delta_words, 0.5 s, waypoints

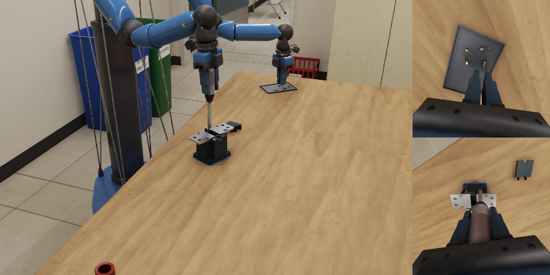R 5 508 1328, 6 100 -6, 61 1 79, 35. L 334 694 1886, 1 100 0, 48 0 -88, 11. Base. Camera 737, -1 46 89, 100 2 0

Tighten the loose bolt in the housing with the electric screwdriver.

R left 1 down 6 tipaway 0 close 8 L right 1 near 1 B500500500
